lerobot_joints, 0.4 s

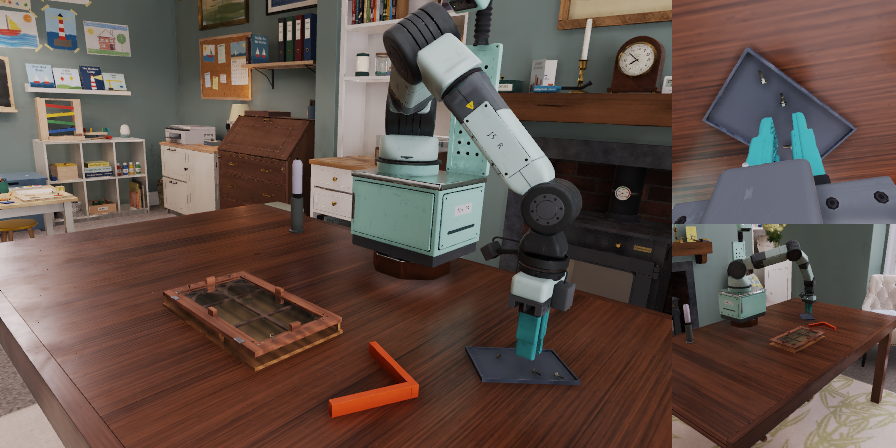R joints -33 67 38 93 -58 42 9, 266 411 43, 0 -1 -100, 100 3 0, 18. Camera 949 649 395, -70 -67 -25, -70 71 3
{"j1.pos": -33.5, "j2.pos": 67.3, "j3.pos": 38.1, "j4.pos": 92.9, "j5.pos": -58.5, "j6.pos": 42.5, "j7.pos": 8.8, "grip.pos": 19}

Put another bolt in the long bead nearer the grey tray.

{"j1.pos": -34.4, "j2.pos": 69.2, "j3.pos": 36.7, "j4.pos": 92.0, "j5.pos": -59.8, "j6.pos": 40.3, "j7.pos": 9.7, "grip.pos": 19}
